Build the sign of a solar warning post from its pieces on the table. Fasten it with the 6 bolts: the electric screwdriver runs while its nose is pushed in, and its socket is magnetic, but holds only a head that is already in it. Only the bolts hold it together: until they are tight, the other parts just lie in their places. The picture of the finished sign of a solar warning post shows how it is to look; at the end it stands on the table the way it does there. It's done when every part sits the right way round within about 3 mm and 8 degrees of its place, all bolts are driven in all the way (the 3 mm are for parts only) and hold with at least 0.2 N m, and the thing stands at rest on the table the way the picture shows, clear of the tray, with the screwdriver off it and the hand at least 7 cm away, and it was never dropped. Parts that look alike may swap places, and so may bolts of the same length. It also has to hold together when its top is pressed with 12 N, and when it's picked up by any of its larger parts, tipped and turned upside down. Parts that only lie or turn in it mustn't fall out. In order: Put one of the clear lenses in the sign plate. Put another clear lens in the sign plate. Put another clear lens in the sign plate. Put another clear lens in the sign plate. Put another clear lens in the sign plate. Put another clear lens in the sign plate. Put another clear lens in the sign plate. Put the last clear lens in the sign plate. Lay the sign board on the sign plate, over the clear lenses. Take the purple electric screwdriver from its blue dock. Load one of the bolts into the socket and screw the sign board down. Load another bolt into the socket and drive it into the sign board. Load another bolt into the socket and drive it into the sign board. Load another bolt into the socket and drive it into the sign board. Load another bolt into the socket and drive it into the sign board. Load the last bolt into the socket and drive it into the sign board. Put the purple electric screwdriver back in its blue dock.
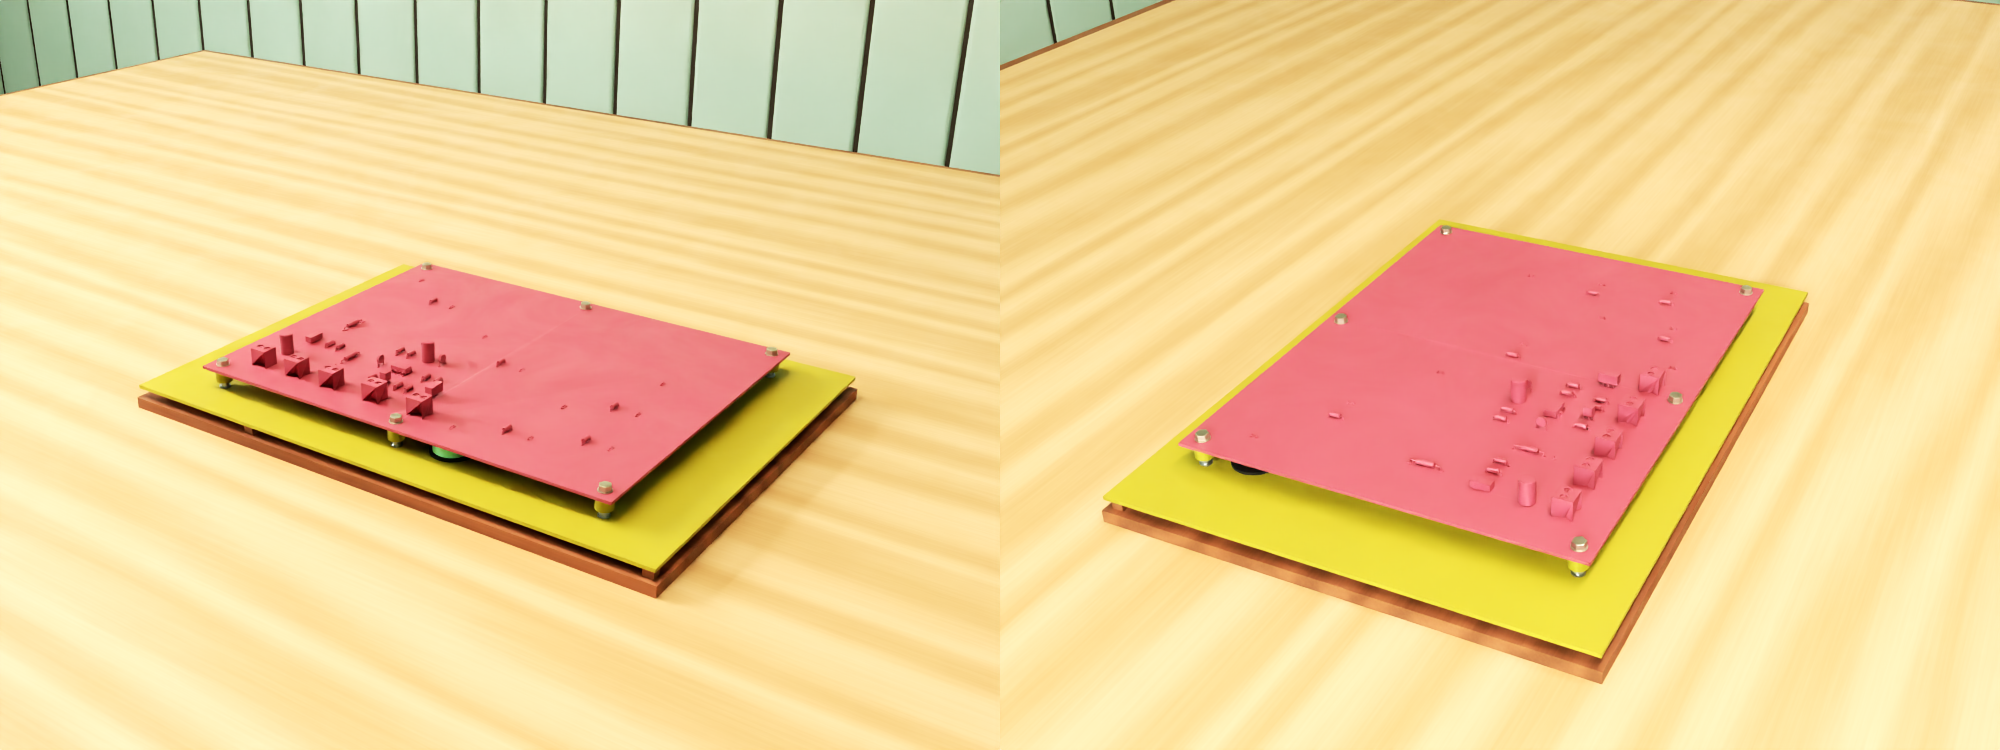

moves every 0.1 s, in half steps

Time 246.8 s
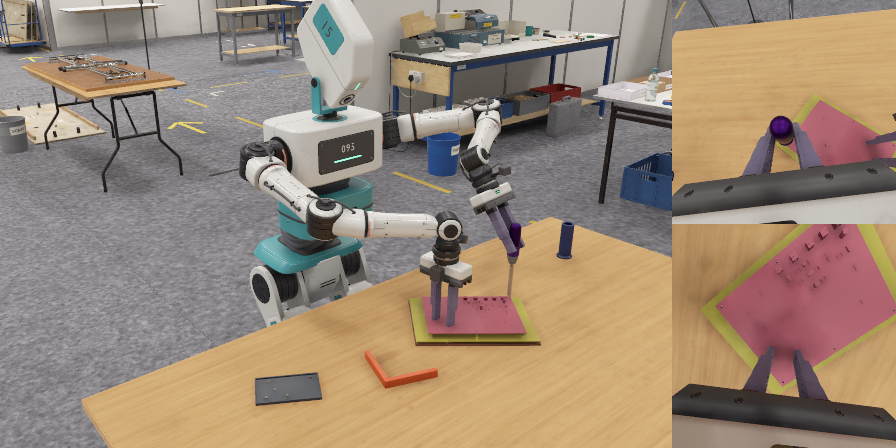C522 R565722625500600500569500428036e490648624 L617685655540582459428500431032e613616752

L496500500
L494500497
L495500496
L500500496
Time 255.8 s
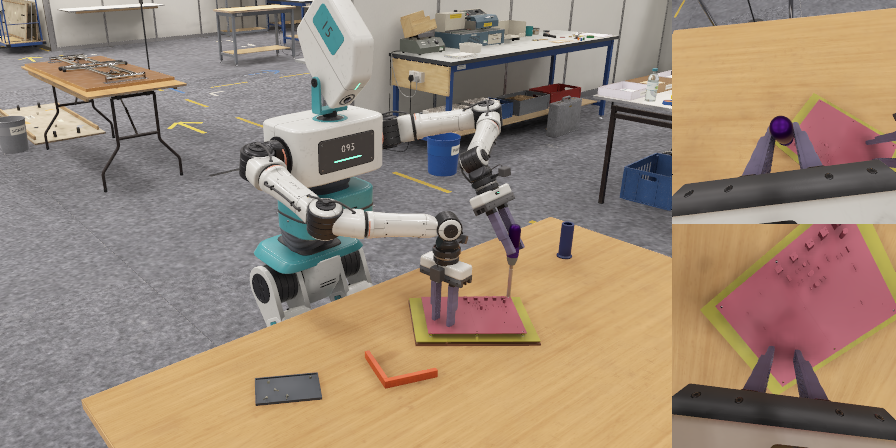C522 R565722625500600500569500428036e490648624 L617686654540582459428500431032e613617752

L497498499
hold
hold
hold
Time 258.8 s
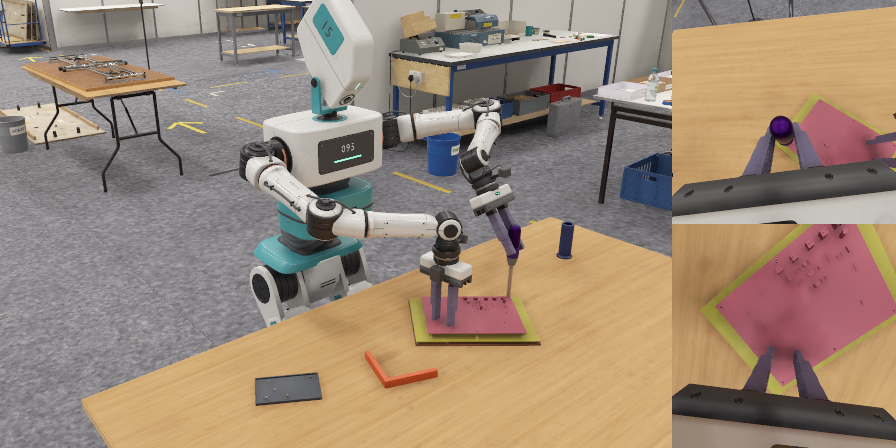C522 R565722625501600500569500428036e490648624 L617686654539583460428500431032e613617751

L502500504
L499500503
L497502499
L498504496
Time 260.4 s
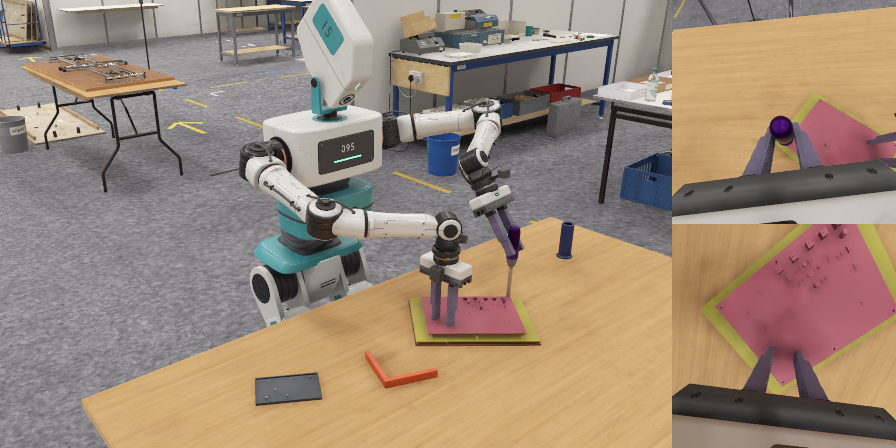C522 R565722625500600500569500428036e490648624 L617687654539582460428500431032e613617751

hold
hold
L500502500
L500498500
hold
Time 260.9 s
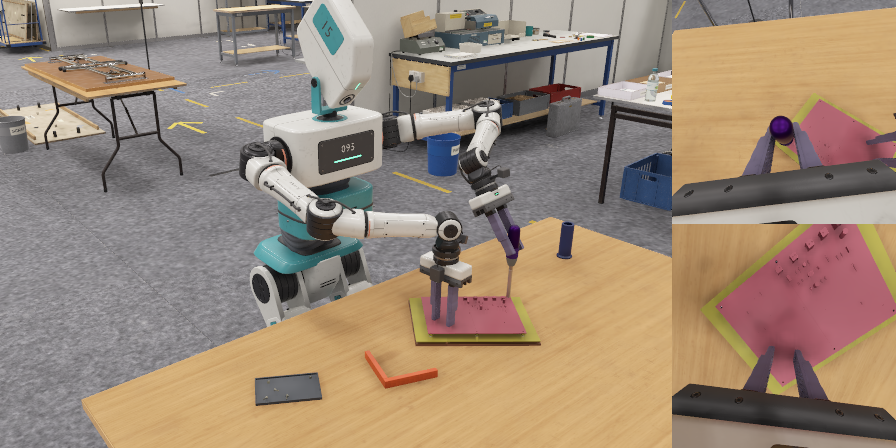C522 R565722625500600500569500428036e490648624 L617686654540582459428500431032e613617751

hold
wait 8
L499504498
L499510498e500496496
L502512499
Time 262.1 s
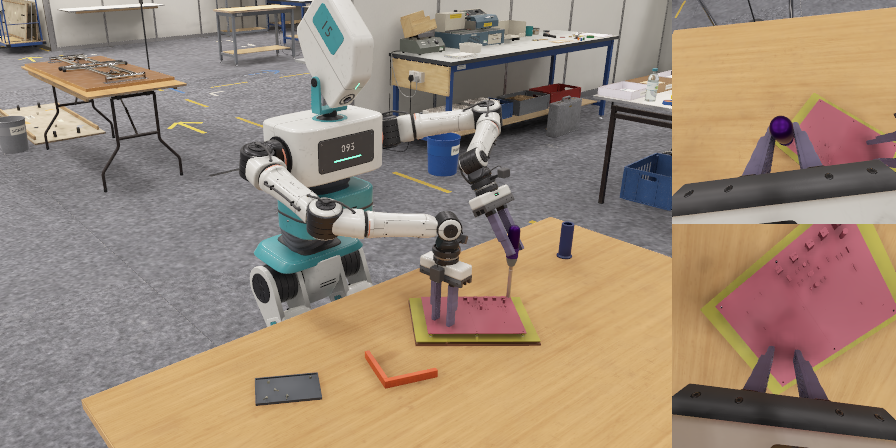C522 R565722625500600500569500428036e490648624 L617687654540582460428501431032e613617751

L502510499
L502510499
hold
hold
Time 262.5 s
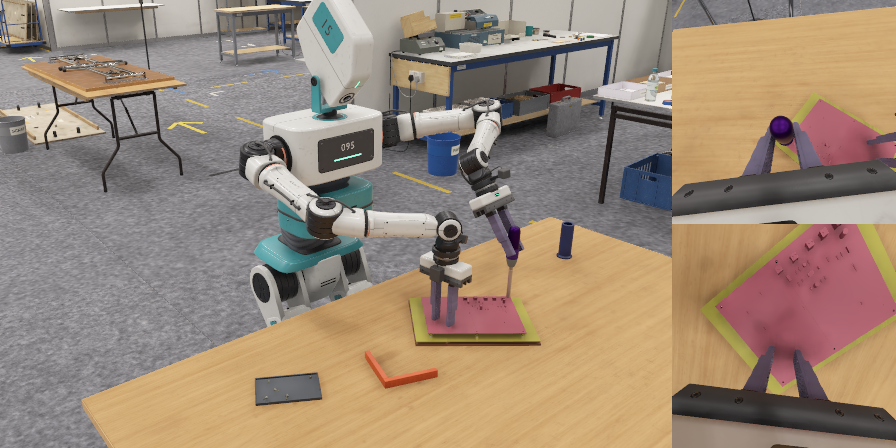C522 R565722625500600500569500428036e490647625 L617687654539583460428500431032e613617751

hold
hold
hold
hold
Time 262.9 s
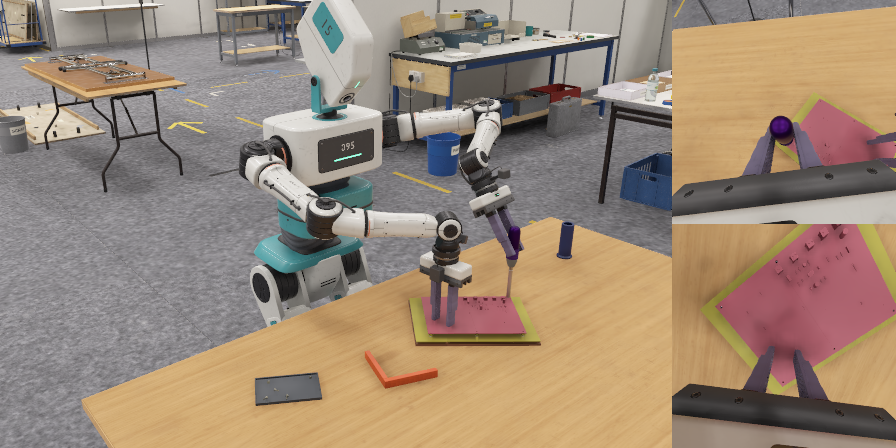C522 R565722625500600500569500428036e490647625 L617687654539583460428500431032e613617751

L502510499
hold
hold
hold
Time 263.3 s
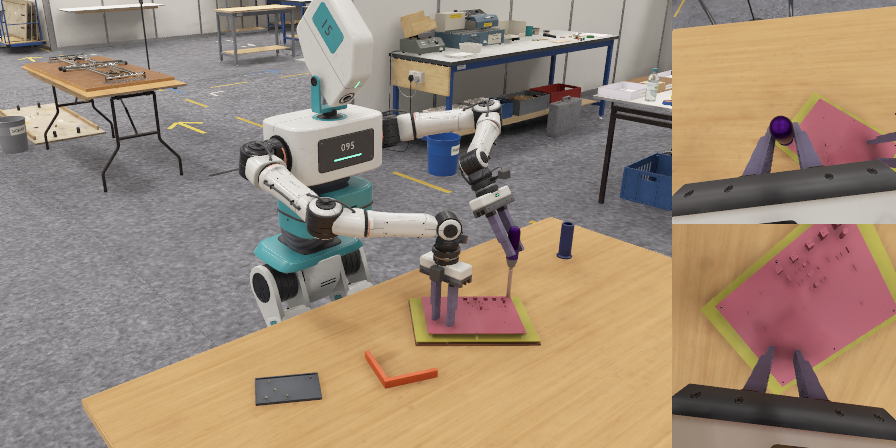C522 R565722625501600500569500428036e490647625 L617687654539583460428500431032e613617751

hold
hold
hold
hold
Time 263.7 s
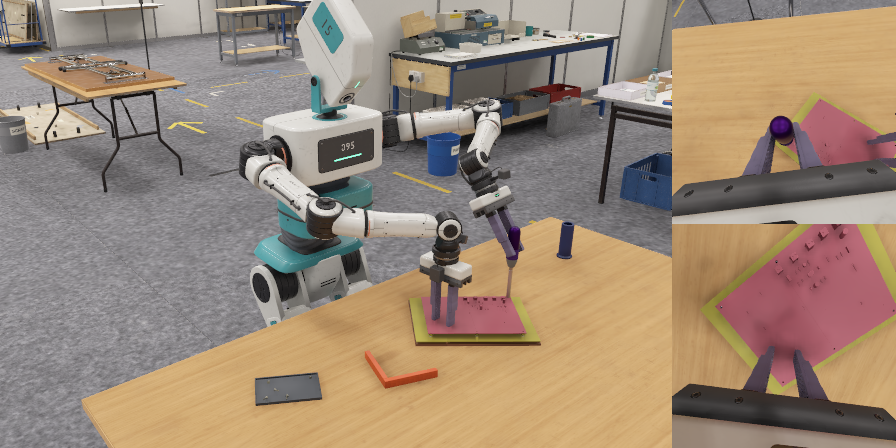C522 R565722625501600500569500428036e490647625 L617687654539583460428500431032e613617751

L501510497
hold
L502508499
hold
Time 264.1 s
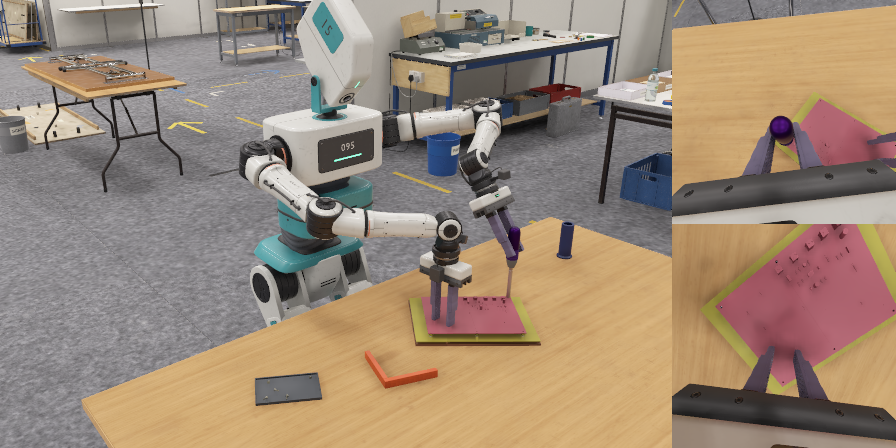C522 R565722625501600500569500428036e490647625 L617688654539583460428501431032e613617751

hold
L502510499
hold
hold
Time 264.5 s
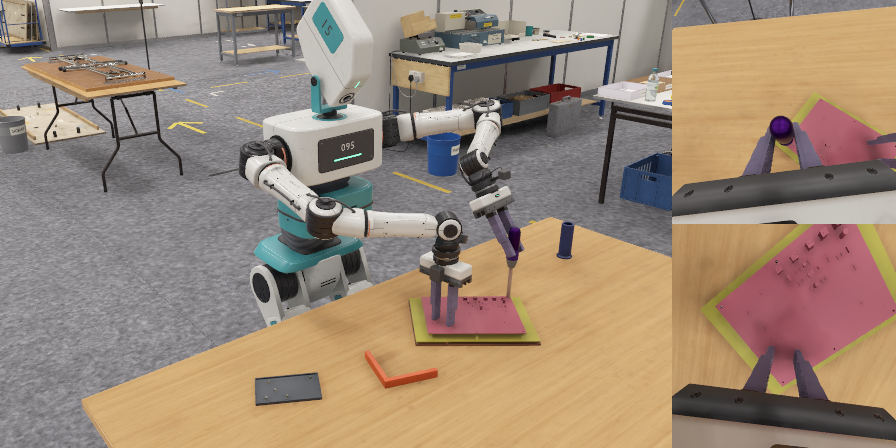C522 R565722625501600500569500428036e490647625 L617688654539583460429500430032e613617751

hold
L499510498
hold
hold
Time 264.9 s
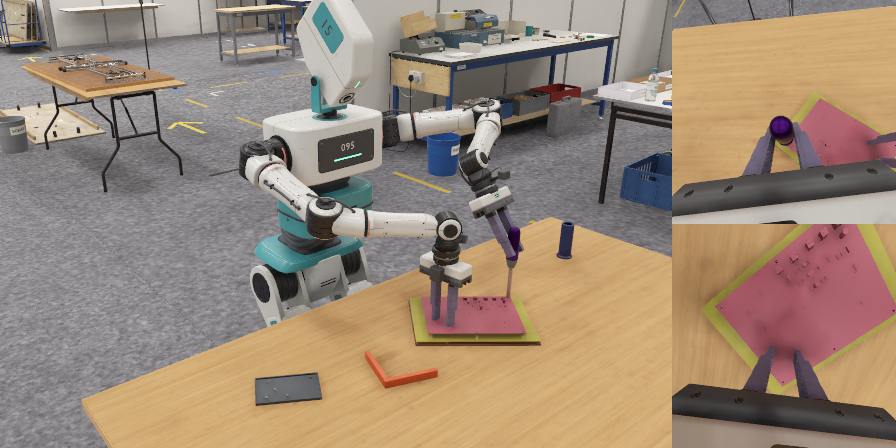C522 R565722625501600500569500428036e490647625 L617688654540583460428501431032e613617751

hold
hold
hold
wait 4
L499502498
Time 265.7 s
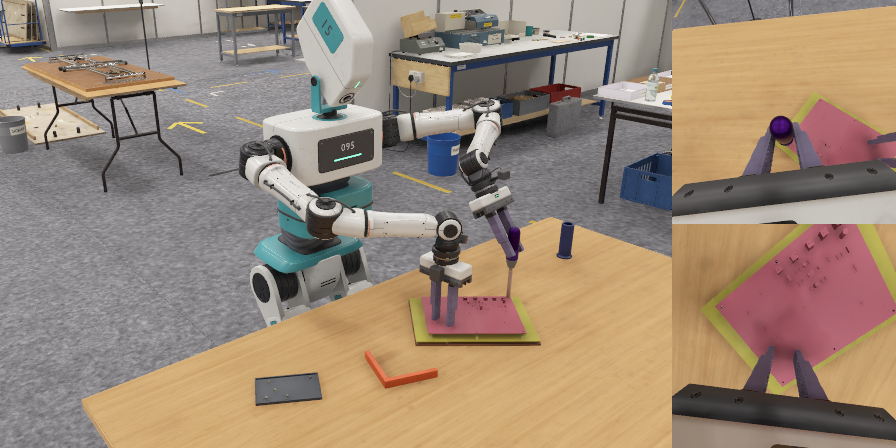C522 R565722625501600500569500428036e490647625 L617688654540582460428501431032e613617751

L500496500
L500492500
L500488500
L499480498
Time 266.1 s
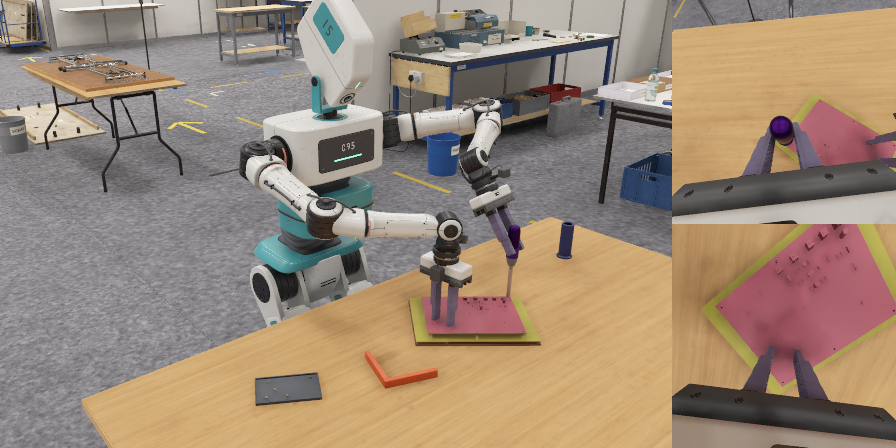C522 R565722625500600500569500428036e490647624 L616686654539583459428500431032e613617751

L500478500
L500488500
hold
L502498499
hold
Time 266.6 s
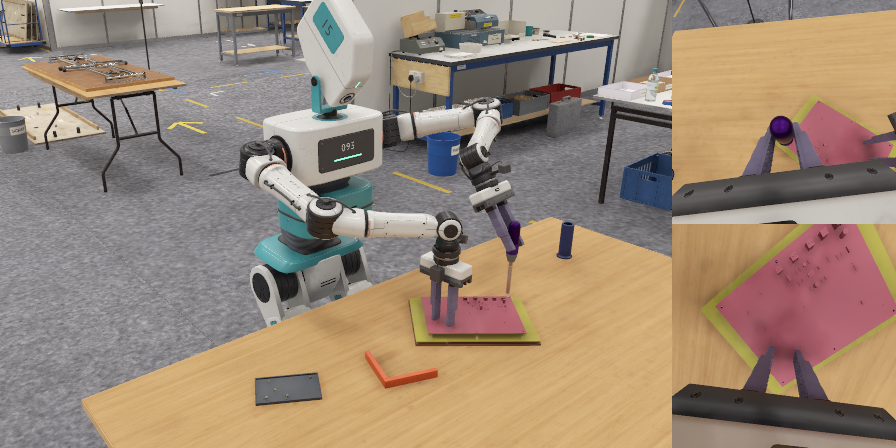C522 R565722625500600500569500428036e490647625 L616684654539583459428500431032e613615752

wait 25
R500508500
R500506500
R500502500 L500496500
R500496500 L500480500
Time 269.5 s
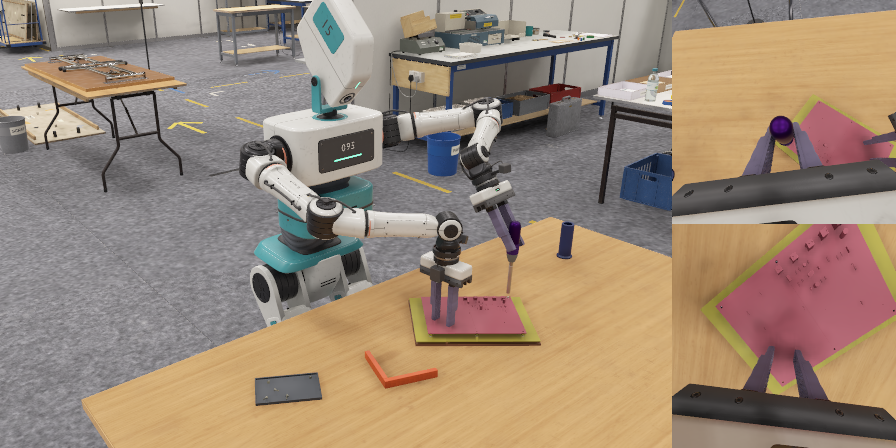C522 R565722625500600500570500428036e490647625 L617683654539583459428500431032e613615752

R500488500 L500458500
R501472502 L497434499
R496458500500504500500 L490420498500502500500
R475450488503516501500 L460430494500508500500
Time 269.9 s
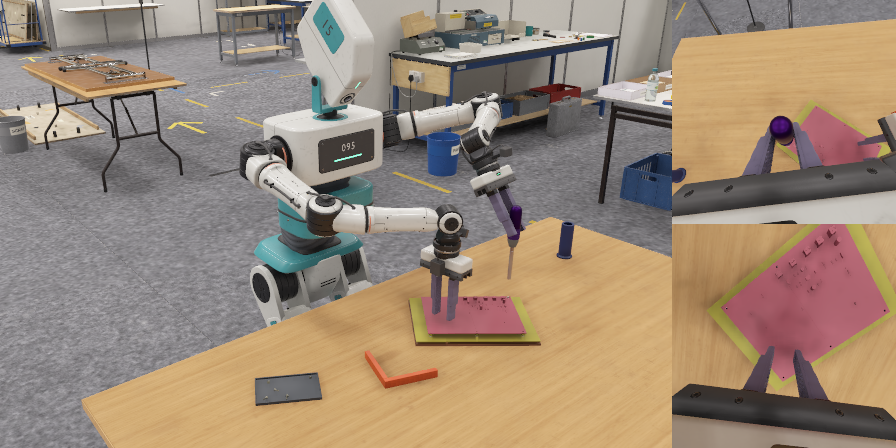C522 R565716625500600500569500427036e490645623 L616670654539583459428500431032e612610753

R451454476503528501500 L430450488502514499500
R429474465503540501500 L409466483502520499500e488470473
R415496460504550503500 L398476480501522502500
R409506458504554503500 L398484480501522502500
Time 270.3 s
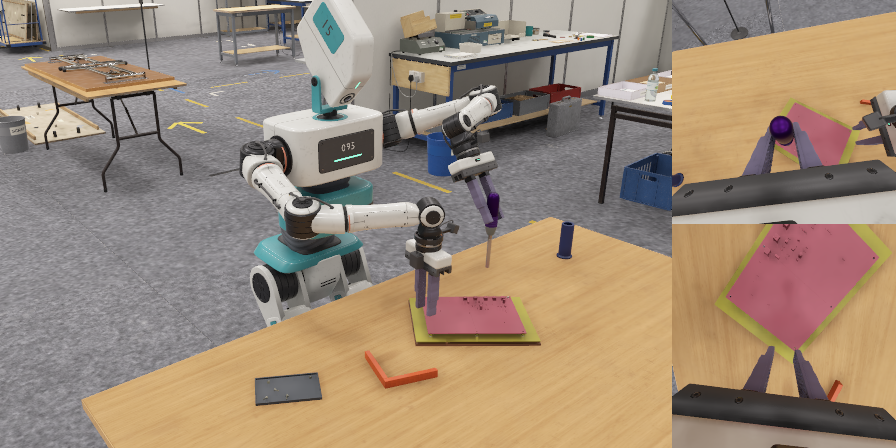C522 R550710618500600502544501410036e475643614 L597662650533583455419500442032e610604747

R408506456504552503500 L399488481500522500500
R407506457504552503500 L400488483500522500500
R409504458504552503495 L402486482498522501500e478478459
R412504459505552504500 L402484482498522501500
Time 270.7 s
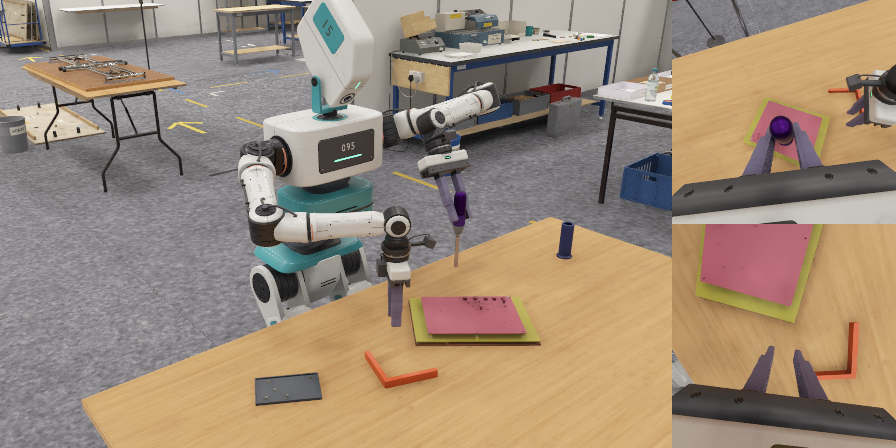C522 R529711608500600504504504400036e454645608 L575659646525583450410500456032e606600738

R411504461505552504484 L405484483500522500500
R413504460503552505500 L406484485500522500500
R412506459503552505485 L411486486497520499500
R409508458503552505500 L432490491497514499500
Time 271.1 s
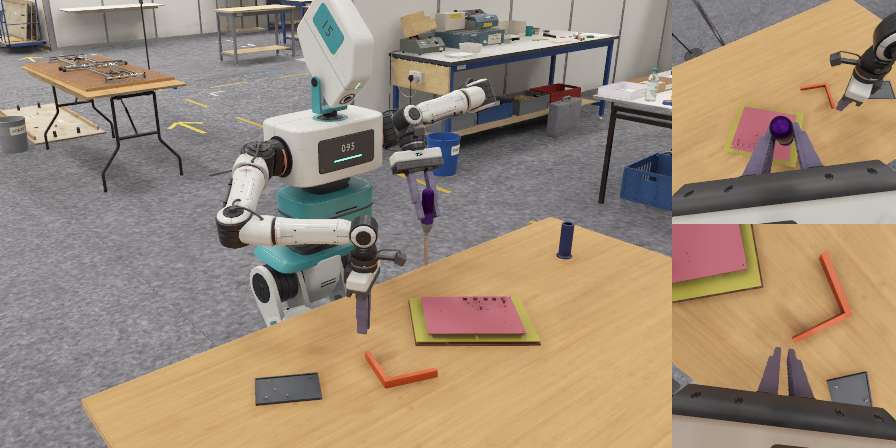C522 R509712599499600507464506407013e436645608 L554656643517583446404501471032e600596728

R408506456503552505500 L454494495498510501500
R408506456503552505500 L478496496
R410506455503552505500
R410506455504552507500
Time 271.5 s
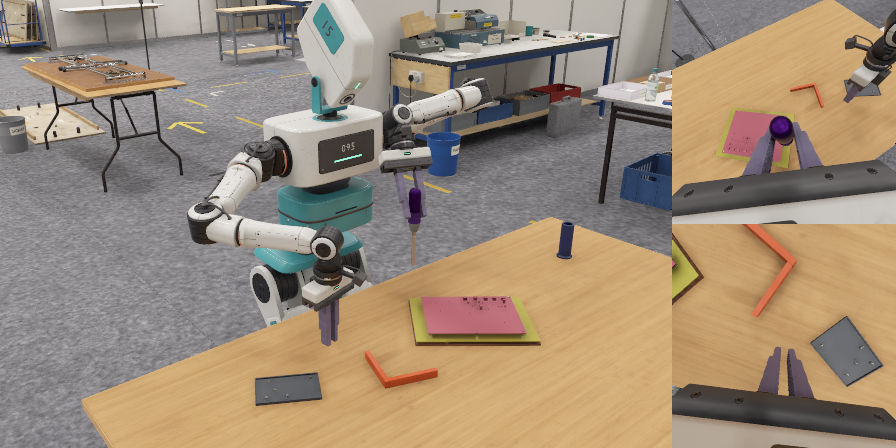C522 R489713589499600509430506429013e420643611 L547655642514582445403500476032e598595725

R407504454504552507503
R407502457502552508500
R408504461502552508500
R416504461501550506500
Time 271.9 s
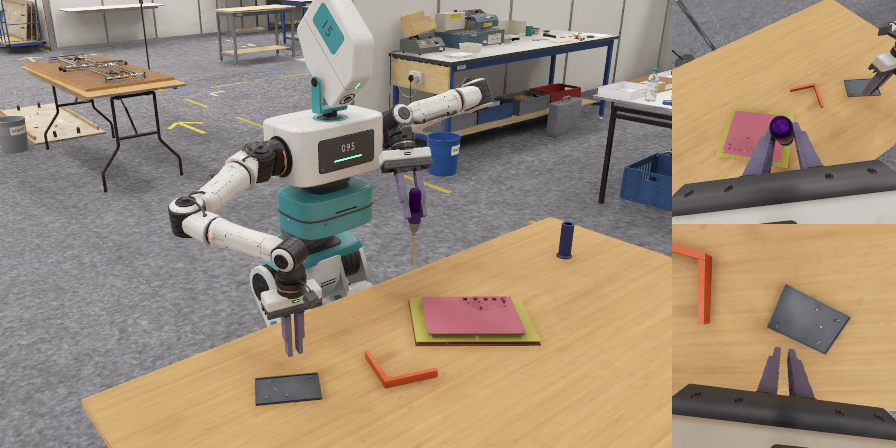C522 R468714580498599512407503463016e409641615 L548655642514582445403500476032e598595725

R425504465501546506495
R446512475501532506500
R469520485500518504500
R487516493501508502505
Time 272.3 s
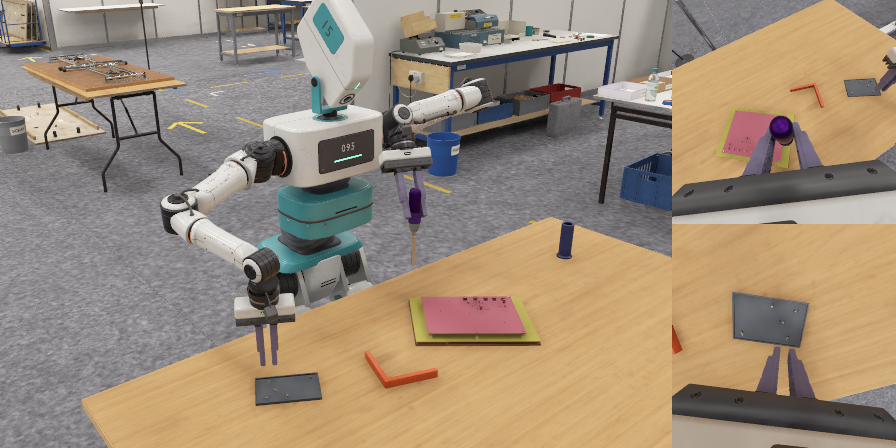C522 R456717574498599514401500489011e405640617 L548655642514582445403500476032e598595725

hold
R500500500
hold
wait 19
R500502500
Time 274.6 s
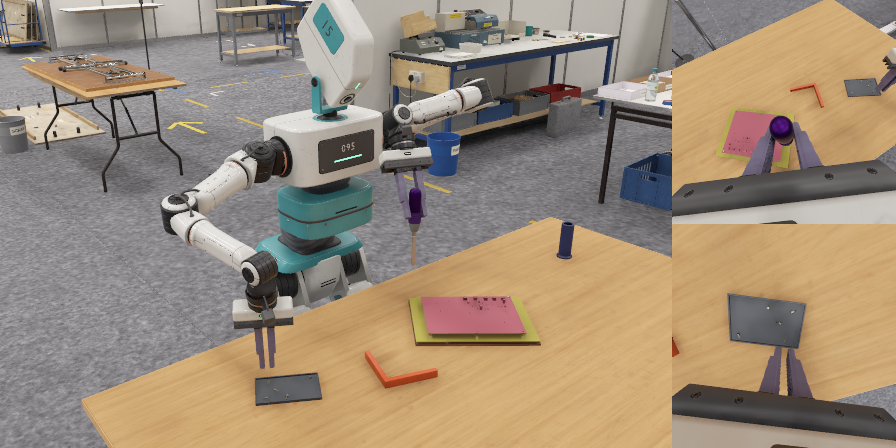C522 R456718574498599514401500490011e405640617 L548655642514582445403500476032e598595725

R500508500504500500500
R503514501510500502500
R503520501514502501500
R501522502517504502500
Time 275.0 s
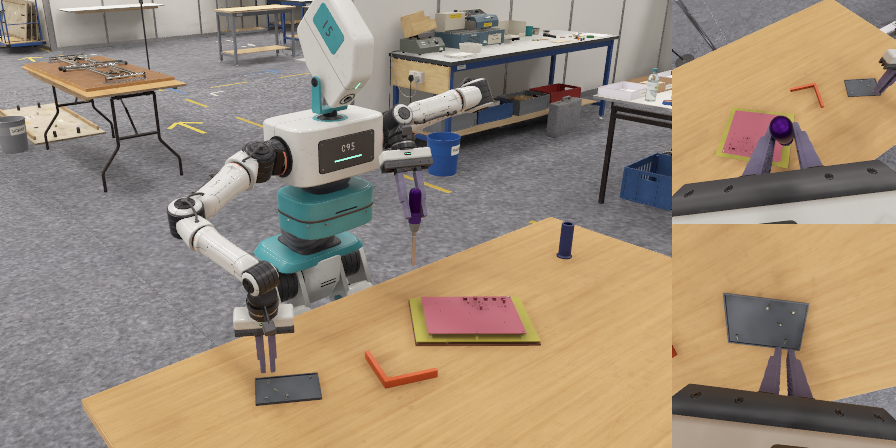C522 R456721574498597523400500491011e409642615 L548655642514582445403500476032e598595725

R500526500517504502500
R500526500513502502500
R500522500507500501500
R500518500
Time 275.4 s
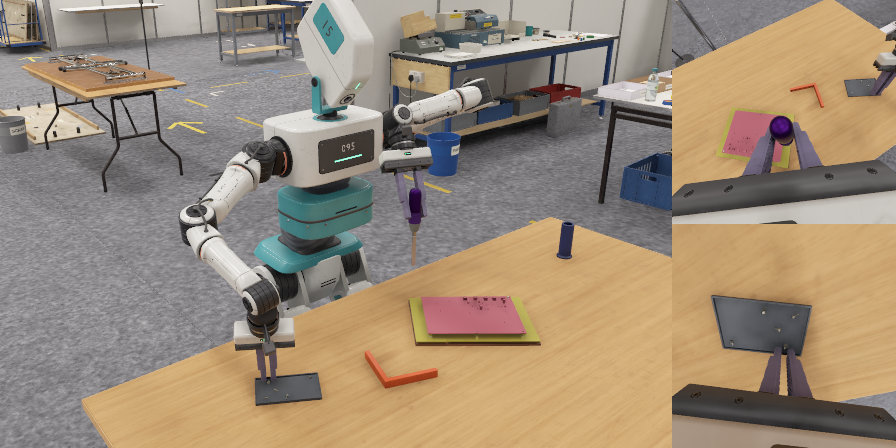C522 R456726574497595531400500492011e416646613 L548655642514582445403500476032e598595725

R500510500
hold
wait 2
R500506500500500500490
hold
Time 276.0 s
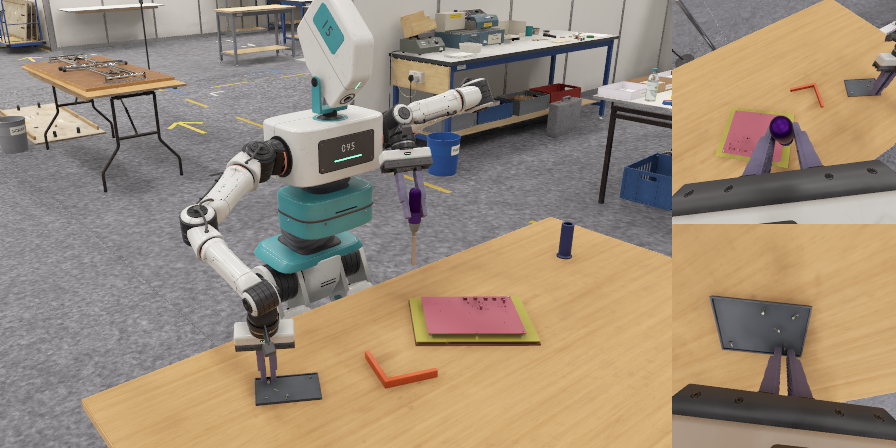C522 R456726574497595531400500492010e416646613 L548655642514582445403500476032e598595725

hold
hold
hold
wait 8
R500502500
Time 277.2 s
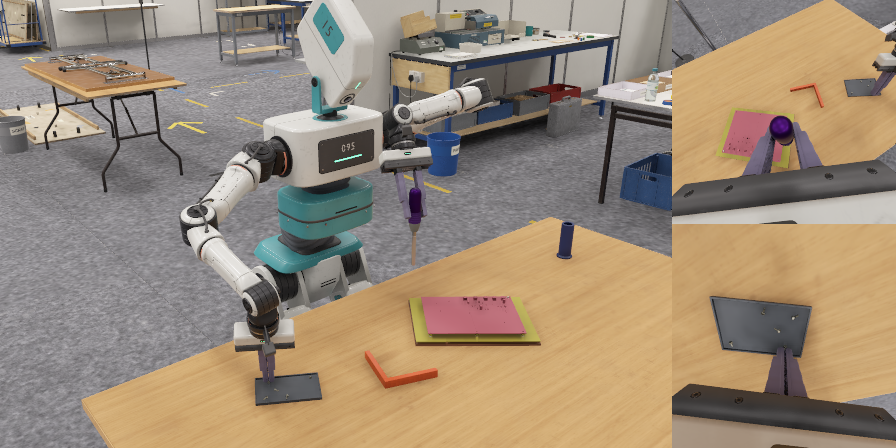C522 R456727574497595531400500492002e416646613 L548655642514582445403500476032e598595725

R501486502
R507468505501496497500
R527454520502484487500
R546454534504470478500
